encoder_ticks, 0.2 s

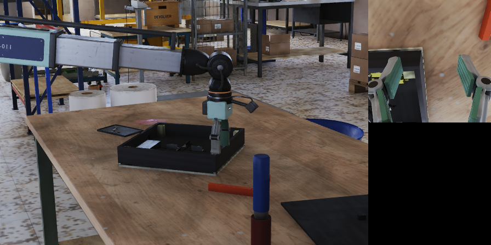R joints 24 83 147 147 -1 -83 -161, 730 -312 95, -1 0 -100, -69 -72 1, 70. Torso joints 685. Base. Camera 18 -1788 583, 37 90 -25, 92 -38 -2
2326,2992,147,147,2040,1102,221,70,685,0,0,2048

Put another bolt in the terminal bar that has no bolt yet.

2321,3000,146,146,2039,1098,243,73,685,0,0,2048
